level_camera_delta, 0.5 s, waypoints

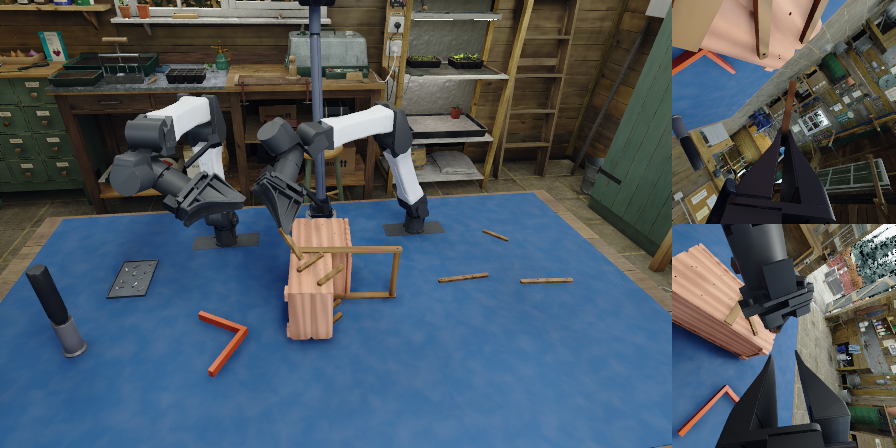R -191 428 726, 86 44 -24, 30 -83 -47, 28. L -95 489 712, -19 41 -89, 62 -66 -43, 7. Camera 744, 1 55 83, 100 -2 0

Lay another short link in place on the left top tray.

R534476528444467507500 L498502541502537447493
